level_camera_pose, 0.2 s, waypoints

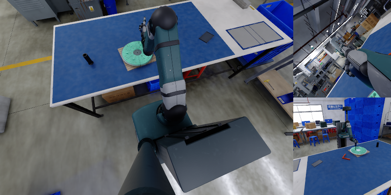R -75 504 788, -77 -5 63, 63 -2 77, 0, tips 65 95 80, 22 43 76, 5 43 77. Base. Camera 733, 0 93 36, 100 0 0
R481626447423495563563498577000t500500500i500500500m500500500 B500500500

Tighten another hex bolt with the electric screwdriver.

R482626447423495563563497577000t498501500i500500495m500501494
